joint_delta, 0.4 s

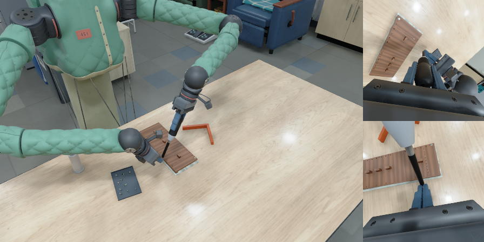R joints 70 43 -88 103 -89 55 -36, 750 -61 834, 0 52 -85, 100 0 0, 1. L joints 78 41 -84 106 -86 64 84, 752 30 966, -1 -50 -87, 38 -80 46, 33. Torso joints 689. Base. Camera 1422 -450 1693, -61 46 -65, 62 78 -2

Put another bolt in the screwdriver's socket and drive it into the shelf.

R501501501502501501501499 L493503510505494503008467 T498 B500500500
